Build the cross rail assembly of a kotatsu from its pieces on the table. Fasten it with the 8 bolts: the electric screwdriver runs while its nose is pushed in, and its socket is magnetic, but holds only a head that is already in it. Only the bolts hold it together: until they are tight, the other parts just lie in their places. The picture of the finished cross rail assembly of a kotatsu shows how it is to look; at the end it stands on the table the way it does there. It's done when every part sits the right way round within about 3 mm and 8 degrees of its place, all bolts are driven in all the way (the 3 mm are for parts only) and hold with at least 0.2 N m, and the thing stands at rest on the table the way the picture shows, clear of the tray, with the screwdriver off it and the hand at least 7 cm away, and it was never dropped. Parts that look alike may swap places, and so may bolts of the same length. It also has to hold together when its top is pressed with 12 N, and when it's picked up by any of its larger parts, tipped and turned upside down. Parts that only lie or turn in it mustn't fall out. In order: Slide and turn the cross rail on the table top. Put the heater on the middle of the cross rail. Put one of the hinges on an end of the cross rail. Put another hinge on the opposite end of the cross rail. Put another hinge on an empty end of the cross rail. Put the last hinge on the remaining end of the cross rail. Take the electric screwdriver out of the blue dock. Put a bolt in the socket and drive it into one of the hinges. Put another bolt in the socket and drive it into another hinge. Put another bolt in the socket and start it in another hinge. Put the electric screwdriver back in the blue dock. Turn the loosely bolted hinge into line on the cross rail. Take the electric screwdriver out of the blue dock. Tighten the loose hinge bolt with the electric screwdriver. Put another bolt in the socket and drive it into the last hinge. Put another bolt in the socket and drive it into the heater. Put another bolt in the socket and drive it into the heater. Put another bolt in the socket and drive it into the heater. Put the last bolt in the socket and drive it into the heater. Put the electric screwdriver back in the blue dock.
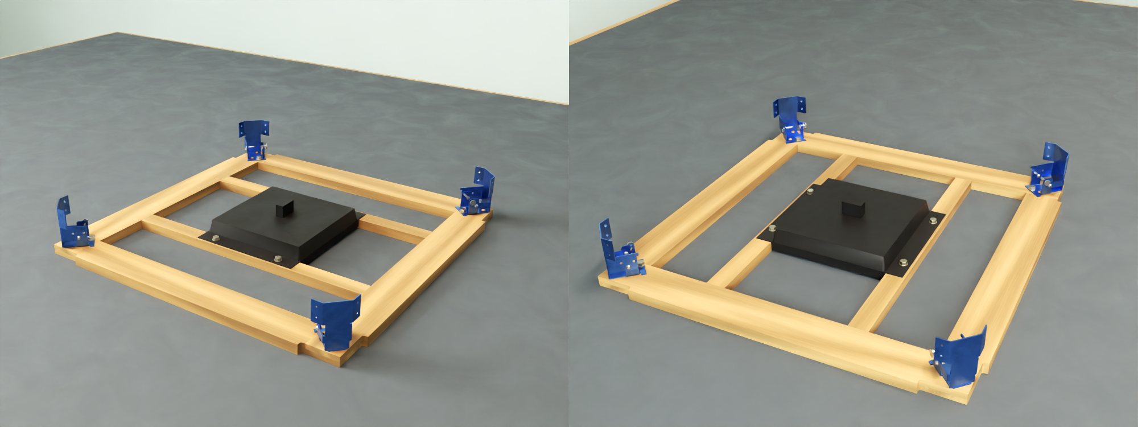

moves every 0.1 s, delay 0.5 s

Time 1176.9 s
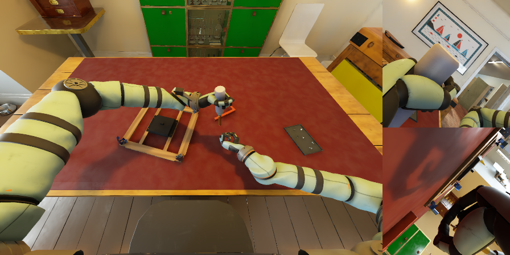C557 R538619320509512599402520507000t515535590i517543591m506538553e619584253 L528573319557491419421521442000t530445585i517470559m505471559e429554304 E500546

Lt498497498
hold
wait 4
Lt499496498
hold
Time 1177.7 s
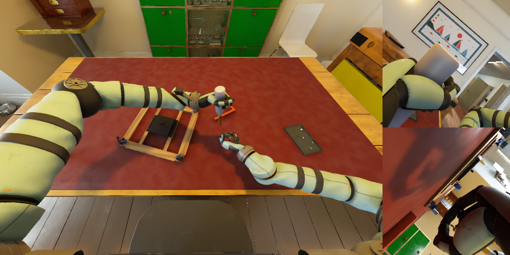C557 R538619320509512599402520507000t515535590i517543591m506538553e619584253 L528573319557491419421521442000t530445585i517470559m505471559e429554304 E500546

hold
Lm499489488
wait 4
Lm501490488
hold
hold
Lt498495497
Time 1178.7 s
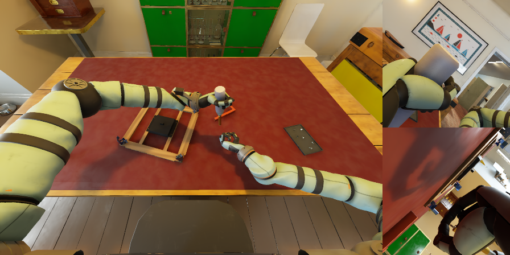C557 R538619320509512599402520507000t515535590i517543591m506538553e619584253 L528573319557491419421521442000t530445586i517470559m504471559e429554304 E500546

hold
hold
hold
hold
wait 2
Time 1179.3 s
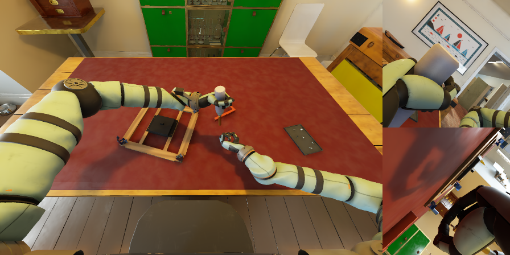C557 R538619320509512599402520507000t515535590i517543591m506538553e619584253 L528573319557491419421521442000t530445585i517470559m505471559e429554304 E500546

hold
hold
hold
hold
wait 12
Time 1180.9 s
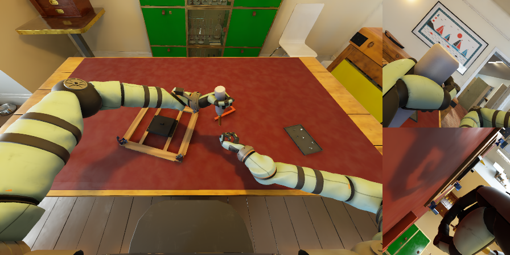C557 R538619320509512599402520507000t515535590i517543591m506538553e619584253 L528573319557491419421521442000t530445585i517470559m505471559e429554304 E500546

hold
hold
hold
hold
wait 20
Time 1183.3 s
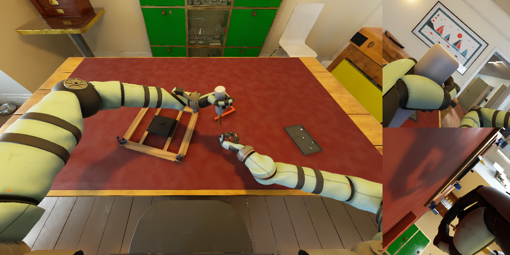C557 R538619320509512599402520507000t515535590i517543591m506538553e619584253 L528573319557491419421521442000t530445585i517470559m505471559e429554304 E500546

hold
hold
hold
hold
Li501492486
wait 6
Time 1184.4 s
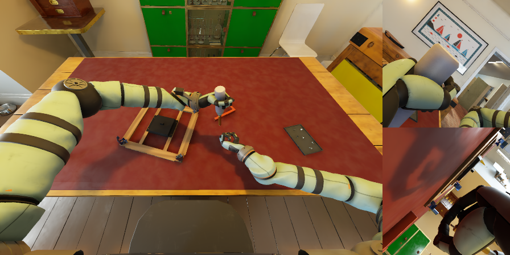C557 R538619320509512599402520507000t515535590i517543591m506538553e619584253 L528573319557491419421521442000t530445585i516470559m505471559e429554304 E500546

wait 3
R499498498
R500497495t500503498i500499499m500500502 L497494498
R502497491499501501500t499498499i499503500m500499506 L494489498
R509497492496505505500t499495500i499506501 L483488498500498501500
R519497496493508508500t500494501i499507501m499500505 L470490497500495502500i502492486m499489488
R524496499491510509500t500495501m499500503 L458494498500493502500
R525496501490511510500m500500504e509485493 L450499498499492502500
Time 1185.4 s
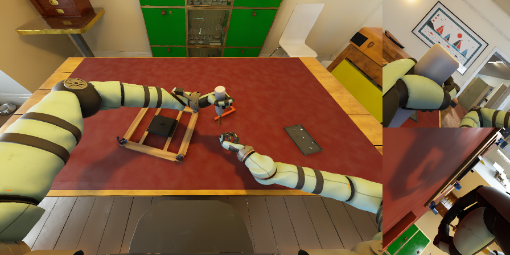C557 R538619320509513599402520507000t515535590i517543591m506538553e619584252 L528573319557491419421521442000t530445585i516470559m505471559e429553304 E500546

R526498502490511510500m500500502 L448501498498491502500
R527498502491511510500m500500502 L449502497499491503500
R528498501491511510500 L449501496499491503500m501490488
R528497501491511510500m500500501 L447499496499491503500
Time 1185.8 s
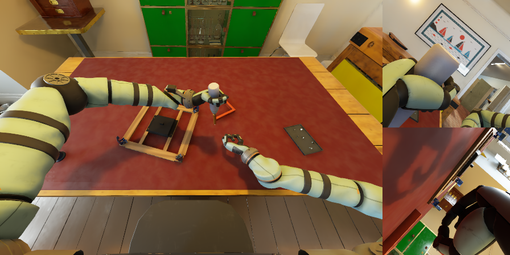C557 R544618318516522596402512514000t515531590i516549591m505537559e623581247 L518569318562492422424519438000t530445585i516470559m504471559e415548301 E500546

R528497501490511510500 L447499496499492502500
R528498501490511509500 L448501497499492502500
R528498502491511509500 L448501497499492503500e473487469
R528498501491511510500e505477498 L448500497499492503500
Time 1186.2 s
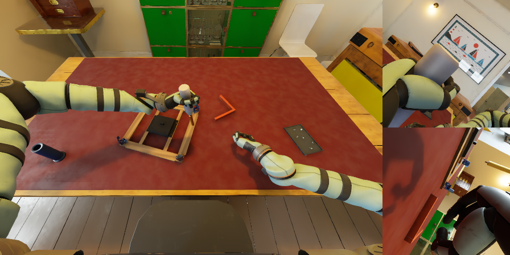C557 R556618319527540588404500529002t515529590i515550591m505537562e627573243 L497571318573492432434515426000t530445585i516470559m504471559e394545291 E500546

R528498501490511510500 L448499497499491503500
R528498501490511510500 L449500498499491503500
R529497501490511510500 L449500499499491503500
R529498501490511510500 L451502498498492503500
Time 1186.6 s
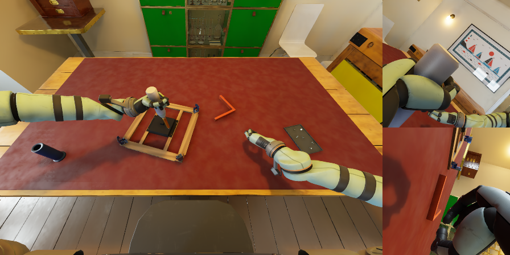C557 R569618320533557575411492545002t515529590i515550591m505537562e630564240 L473572317583494444445510417000t530445585i517470559m505471559e380540276 E500546

R528499501491511510500 L461507497499494502500
R528499501491511510500 L472512498499495501500
R528500501490511510500 L485513498500497501500
R528500501490511510500 L495511498e502503506
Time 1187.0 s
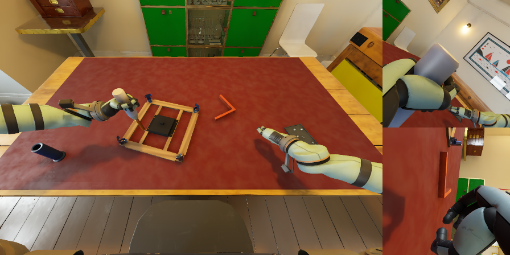C557 R583618321533575557423486563002t515529590i515550591m505537562e632553239 L448572316591497459459506409000t530445585i517470559m505471559e371535260 E500546

R529499502490510509500 L499506499
R530498501490510509500
R529498501490511510500
R528499501490511510500 L500498498500500501500
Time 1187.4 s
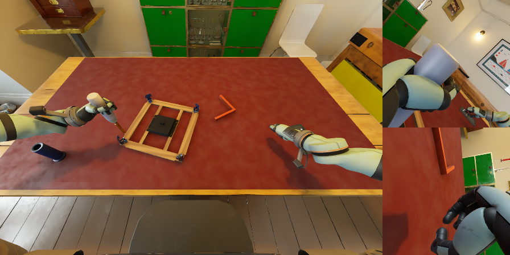C557 R594618322530586542435486575002t515529590i515550591m505537562e632544239 L435576316594498466466503406000t530445585i517470559m505471559e368535255 E500546

R527499501491511509500
R525499501491510509500
R523503501492509509500
R522509502493508508500
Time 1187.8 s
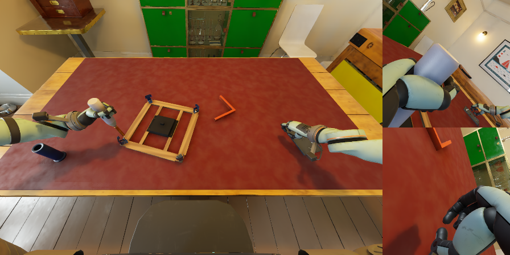C557 R607619323521595523450490586002t515529590i515550591m505537562e631537242 L434580316594498466466504406000t530445585i517470559m505471559e369536256 E500546

R516511501495505506500
R507511499497502503500
R501507498499501500500 L500498499
R499502499
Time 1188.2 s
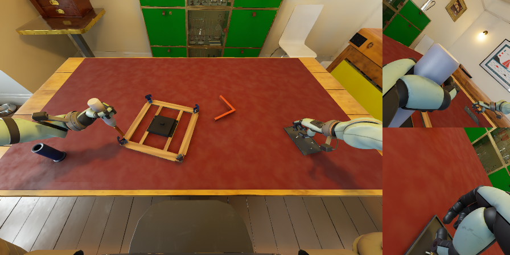C557 R618619324510599507466497594002t515529590i515550591m505537562e630535244 L434580316594498466466503406000t530445585i517470559m505471559e369536256 E500546

hold
hold
hold
hold
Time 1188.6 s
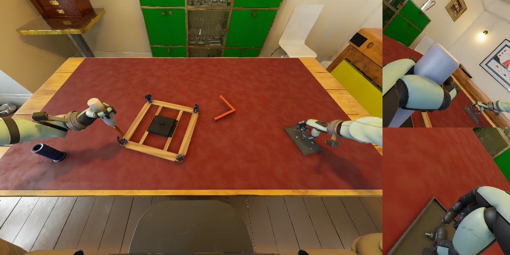C557 R623624325503600499472502596002t515529590i515550591m505537562e630540246 L434580316594498466466503406000t530445585i517470559m505471559e369536256 E500546

hold
hold
hold
hold
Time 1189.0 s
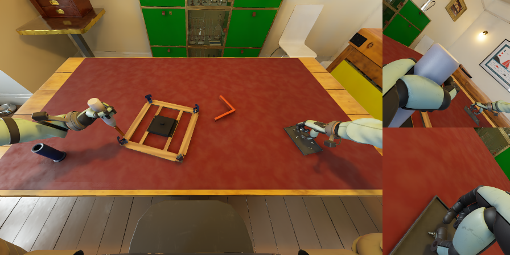C557 R623625325503600499472501596002t515529590i515550591m505537562e631540246 L434580316594498466466503406000t530445585i517470559m505471559e369536256 E500546

hold
hold
hold
hold
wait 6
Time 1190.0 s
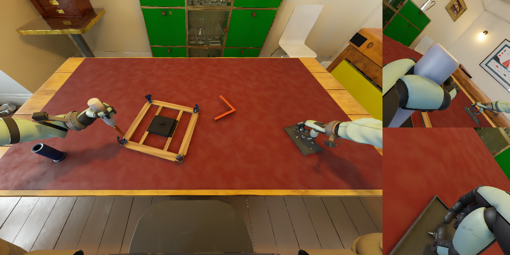C557 R623625325503600499472501596002t515529590i515550591m505537562e631540246 L434580316594498466466503406000t530445585i517470559m505471559e369536256 E500546

hold
hold
hold
hold
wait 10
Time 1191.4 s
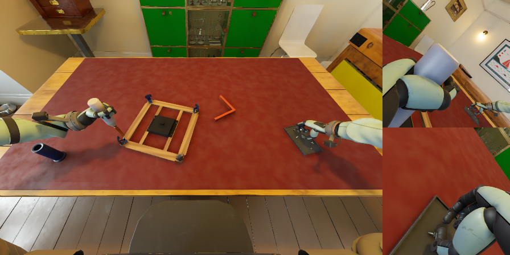C557 R623625325503600499472501596002t515529590i515550591m505537562e631540246 L434580316594498466466503406000t530445585i517470559m505471559e369536256 E500546

hold
hold
hold
hold
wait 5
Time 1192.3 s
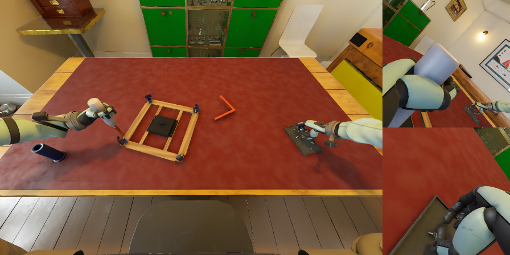C557 R623625325503600499472501596002t515529590i515550591m505537562e631540246 L434580316594498466466503406000t530445585i517470559m505471559e369536256 E500546

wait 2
L500499499
L500504499
L499510499500500500500
L499515499
L499516499
L498512497500500501500
L497506496
R501498498 L498503497
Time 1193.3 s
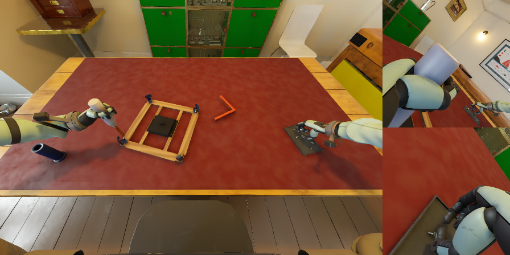C557 R623625325503600500472501596002t515529590i515550591m505537562e630540247 L434581316594498466466503406000t530445585i517470559m505471559e369537257 E500546

L500502498
hold
L500499500
hold
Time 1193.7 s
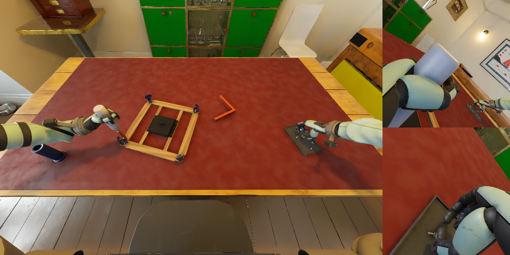C557 R623625325503600499472501596002t515529590i515550591m505537562e631540246 L434588315594498466466503406000t530445585i517470559m505471559e369540259 E500546

hold
hold
hold
hold
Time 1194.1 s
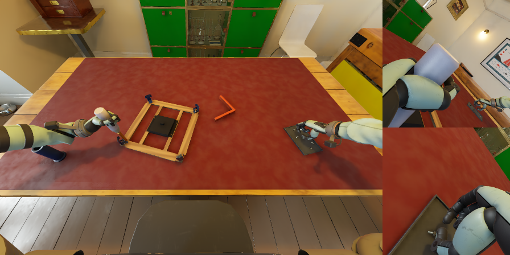C557 R624625325503600500472501596002t515529590i515550591m505537562e631540246 L433589315594498466466503406000t530445585i517470559m505471559e370541260 E500546

hold
Li502493486
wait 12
Lt498496498
hold
hold
hold
hold
hold
hold
hold
hold
hold
L500499499
L500500498
L500501498
L499502499
L499503499
L499502499
hold
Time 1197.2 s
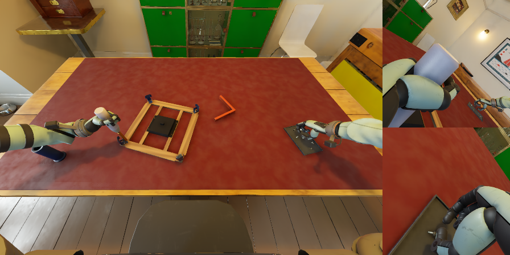C557 R624625325503600499472501596002t515529590i515550591m505537562e631540246 L433590315594498466466503406000t530445586i517470559m505471559e370541260 E500546

Lt499495497
L499501499
hold
L499502500
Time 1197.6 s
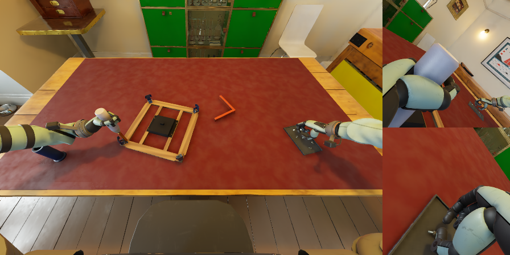C557 R623625325503600500472501596002t515529590i515550591m505537562e630540247 L433591315594499466466503406000t530445586i517470559m505471559e369542261 E500546

hold
Li501492486
L498501499
Lm499489488
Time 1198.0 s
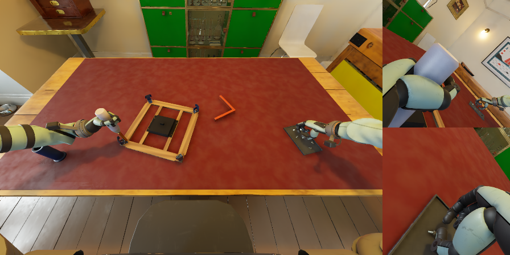C557 R623625325503600500472501596002t515529590i515550591m505537562e630540247 L433591315594499466466503406000t531445586i517470559m505471559e369542261 E500546

hold
L499501498
L499501499
Lm500490488
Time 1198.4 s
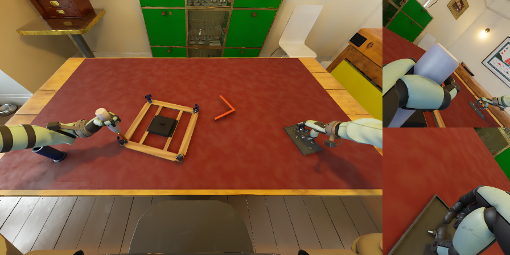C557 R623625325503600500472501596002t515529590i515550591m505537562e630540247 L433591316594499466466503406000t531445585i517470559m505471559e369542261 E500546

hold
Lt498496498
L499501499
hold
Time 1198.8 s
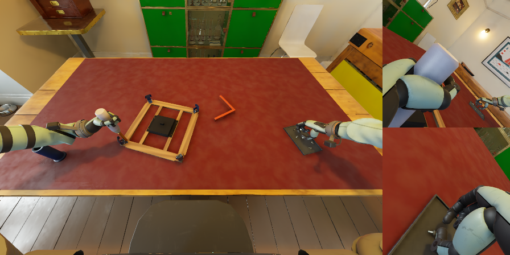C557 R623625325503600500472501596002t515529590i515550591m505537562e630540247 L433591315594499466466503406000t531445585i517470559m504471559e369542261 E500546

Le493520486
hold
L497502499
hold
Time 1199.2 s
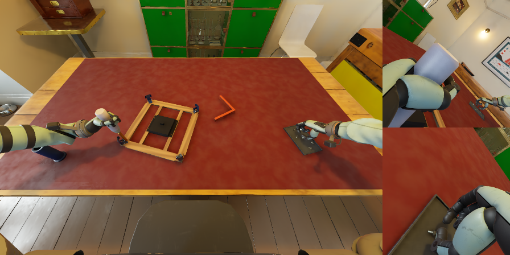C557 R623625325503600500472501596002t515529590i515550591m505537562e630540247 L433591316594499466466503406000t530445586i517470559m504471559e369542261 E500546

hold
Lt498496497
L499501499
L499502499
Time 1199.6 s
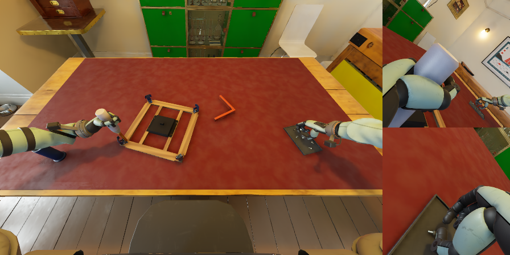C557 R624624325503600500472501596002t515529590i515550591m505537562e630540247 L433591316594499466466503406000t530445586i517470559m504471559e368546257 E500546

hold
Lm500490487
hold
hold
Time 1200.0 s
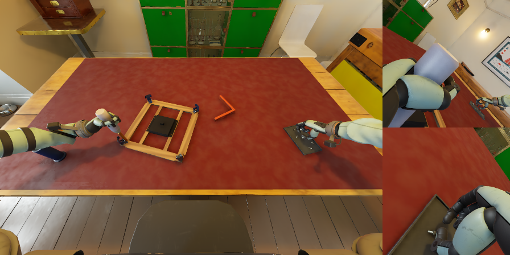C557 R623625325503600500472501596002t515529590i515550591m505537562e630540247 L433592316594499466466502406000t530445586i517470559m504471559e368547257 E500546

hold
L499502499
hold
hold
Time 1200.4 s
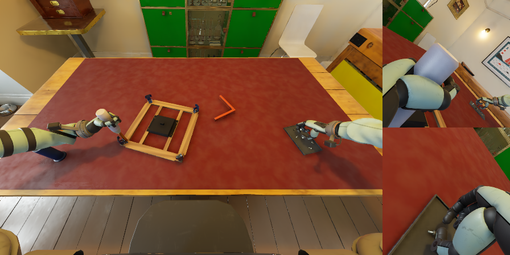C557 R623625325503600500472501596002t515529590i515550591m505537562e630540247 L433592316594499466466503406000t530445585i517470559m505471559e368547257 E500546

Lt498496498
hold
Le498513494
hold
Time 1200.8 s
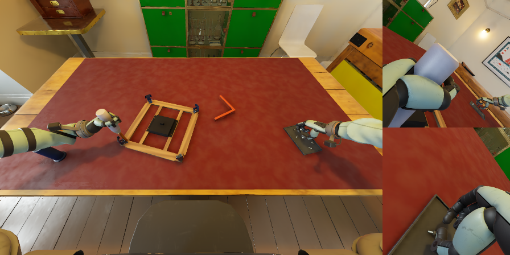C557 R623625325503600500472501596002t515529590i515550591m505537562e630540247 L433592316594499466466503406000t530445585i517470559m505471559e368547257 E500546

hold
hold
hold
hold
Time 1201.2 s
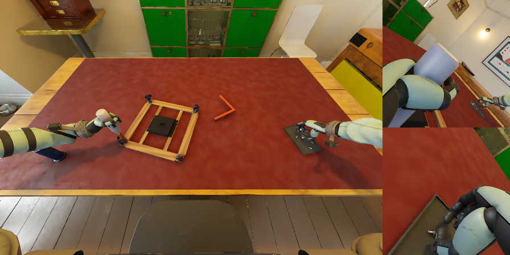C557 R623625325503600500472501596002t515529590i515550591m505537562e630540247 L433592316594499466466503406000t530445585i517470559m505471559e367549256 E500546

hold
hold
hold
hold
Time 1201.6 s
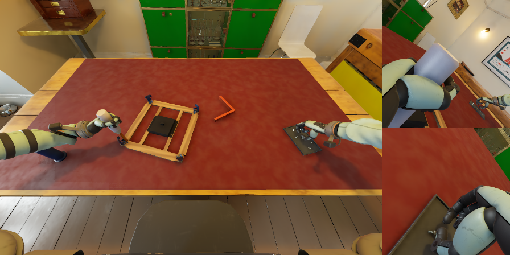C557 R623625326503600500472501596002t515529590i515550591m505537562e630541247 L433592316594499466466503406000t530445585i517470559m505471559e367550255 E500546

hold
hold
hold
hold
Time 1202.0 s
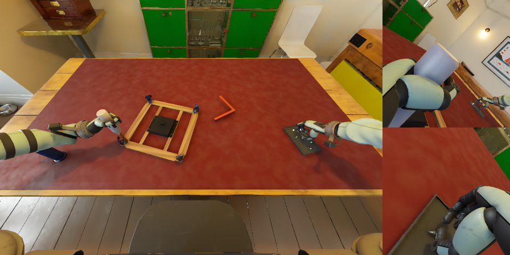C557 R623625326503600500472501596002t515529590i515550591m505537562e630541247 L433592316594499466466503406000t530445585i517470559m505471559e367550255 E500546

hold
hold
hold
hold
hold
hold
Lt499496498
hold
hold
hold
hold
hold
hold
hold
hold
hold
hold
hold
hold
hold
hold
hold
hold
hold
Lt498495497
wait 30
Lt498495496
R499501500500498500500 L499499499
R499505500500494500500 L500496499
R499508500500491500500 L500493499
R499509499501490500500 L500491499t498496498
R500508499501492500500 L500486499
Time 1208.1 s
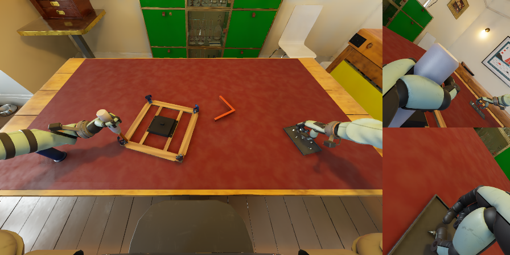C557 R623625325503600500472501596002t515529590i515550591m505537562e630541247 L433592316594499466466503406000t530445586i517470559m505471559e367550255 E500546

R500506498500496500500 L500482498
R500504497 L500475498
R500503498 L499467499
R500502499 L499469499
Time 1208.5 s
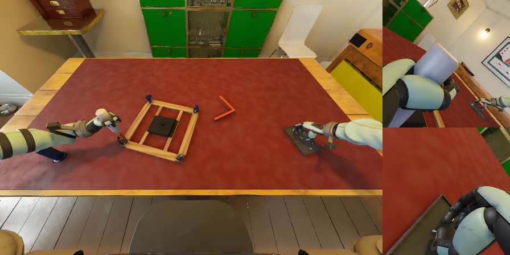C557 R624629325503600500461501592002t515529590i515550591m505537562e631545247 L433590315594498466466502406000t530445585i516470559m504471559e367548254 E500546

L500478500
L500488500
L500494499
hold
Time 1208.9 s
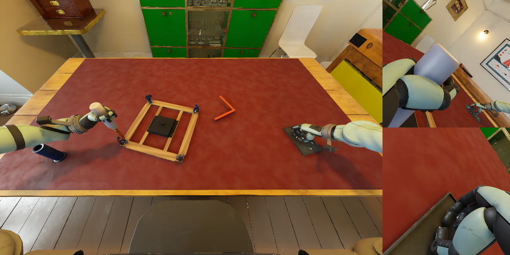C557 R624631325503600500457501590002t515529590i515550591m505537562e631548247 L433580315594498466466502406000t530445585i516470559m504471559e366542251 E500546

Ri499500501 Lt499496498
hold
hold
hold
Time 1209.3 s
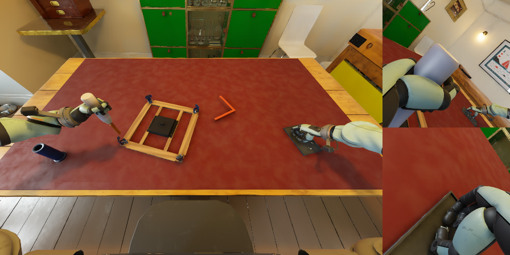C557 R624632325503600500457501590002t515529590i515550591m505537562e631549247 L433574316594498466466502406000t530445585i516470559m504471559e366539249 E500546

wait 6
Lm501490487
hold
Lt498496498
hold
Ri499500501
hold
hold
Lm500490487
hold
hold
hold
Ri499501501
hold
hold
Lm500490488
hold
Li502493485
Lt499495497
hold
hold
hold
hold
